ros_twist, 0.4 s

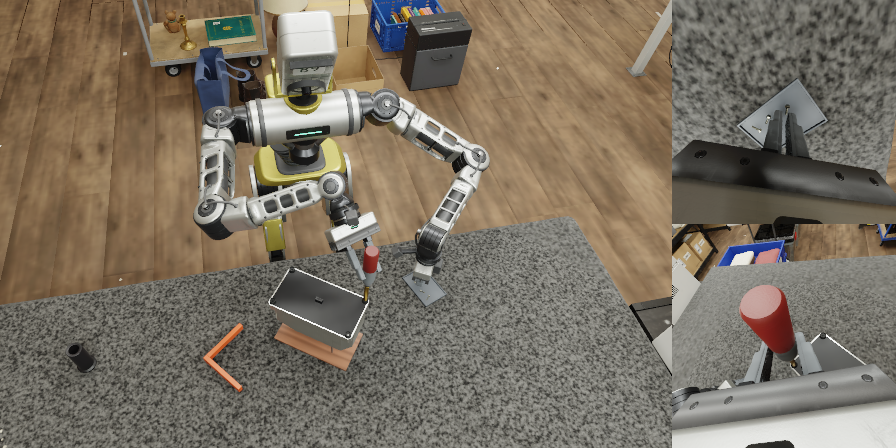R 541 58 335, 74 25 -62, 31 -95 0, 32. L 420 270 29, 0 0 -100, -86 52 0, 7. Base. Camera 1125 -171 1316, -59 15 -79, 21 98 3

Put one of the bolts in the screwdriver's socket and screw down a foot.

right_twist: {linear: {x: 0.002, y: 0.000, z: -0.023}, angular: {x: 0.00, y: 0.00, z: 0.00}}
right_gripper: {position: 0.000}
left_twist: {linear: {x: 0.000, y: 0.000, z: 0.000}, angular: {x: 0.00, y: 0.00, z: 0.00}}
left_gripper: {position: 0.008}
cmd_vel: {linear: {x: 0.000, y: 0.000}, angular: {z: 0.000}}
